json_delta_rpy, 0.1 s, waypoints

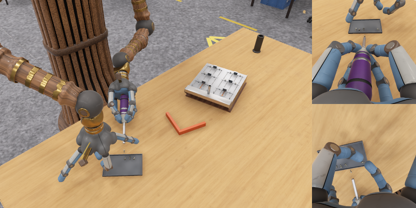R 709 -404 818, 0 0 -100, -99 17 0, 12, tips 0 -16 162, 146 0 157, 0 16 162, -146 0 158. L 597 -213 823, 71 -56 -42, -24 -76 60, 19, tips 0 20 177, 21 0 178, 0 -19 177, -17 0 178. Base. Camera 1260 -660 1630, -53 51 -68, 69 72 0

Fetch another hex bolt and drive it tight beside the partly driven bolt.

{"right": {"position": {"x": 0.0, "y": 0.1, "z": -0.6}, "rotation": {"roll": -0.1, "pitch": -0.1, "yaw": -0.2}, "thumb": {"thumb_x": 0.0, "thumb_y": -0.1, "thumb_z": 0.0}, "index": {"index_x": 0.1, "index_y": 0.0, "index_z": -0.1}, "middle": {"middle_x": 0.0, "middle_y": 0.1, "middle_z": 0.0}, "ring": {"ring_x": 0.1, "ring_y": 0.0, "ring_z": -0.1}}, "left": {"position": {"x": 0.3, "y": 0.7, "z": -4.5}, "rotation": {"roll": 0.2, "pitch": 0.0, "yaw": 0.1}, "grip": 0.02, "thumb": {"thumb_x": 3.0, "thumb_y": -17.2, "thumb_z": -10.3}, "index": {"index_x": -33.0, "index_y": 2.0, "index_z": -23.0}, "middle": {"middle_x": 3.0, "middle_y": 23.8, "middle_z": -15.8}, "ring": {"ring_x": 20.0, "ring_y": -1.0, "ring_z": -12.0}}, "base": {"forward": 0.0, "left": -0.3, "turn_left": 0.0}}
